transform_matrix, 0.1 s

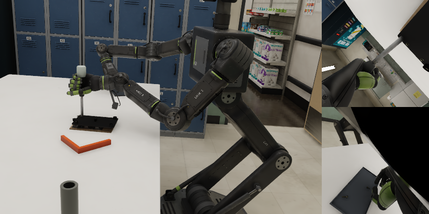R 415 -466 39, -17 -4 -99, -26 97 0, 0, tips 17 36 106, 19 58 108, 6 44 74, -10 40 66, -21 39 60. L 648 0 149, 86 50 -3, -50 86 12, 0, tips 34 -65 102, 20 -39 67, 5 -37 67, -9 -33 63, -22 -31 61. Base. Camera 553 1269 507, -22 -92 -31, -98 21 7
right matrix: -0.952 -0.256 -0.167 0.415 -0.253 0.967 -0.040 -0.466 0.172 0.004 -0.985 0.039; gripper: 0.000; thumb: 0.017 0.036 0.106; index: 0.019 0.058 0.108; middle: 0.006 0.044 0.074; ring: -0.010 0.040 0.066; little: -0.021 0.039 0.060
left matrix: -0.084 -0.498 0.863 0.648 0.085 0.859 0.504 0.000 -0.993 0.116 -0.030 0.149; gripper: 0.000; thumb: 0.034 -0.065 0.102; index: 0.020 -0.039 0.067; middle: 0.005 -0.037 0.067; ring: -0.009 -0.033 0.063; little: -0.022 -0.031 0.061
base: 0.000 0.000 0.000

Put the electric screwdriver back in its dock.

right matrix: -0.952 -0.256 -0.168 0.415 -0.253 0.967 -0.040 -0.466 0.173 0.005 -0.985 0.038; little: -0.021 0.039 0.059
left matrix: -0.086 -0.499 0.862 0.648 0.091 0.858 0.506 0.001 -0.992 0.121 -0.028 0.144; thumb: 0.033 -0.068 0.100; index: 0.022 -0.046 0.057; middle: 0.005 -0.043 0.058; ring: -0.010 -0.043 0.054; little: -0.022 -0.040 0.050
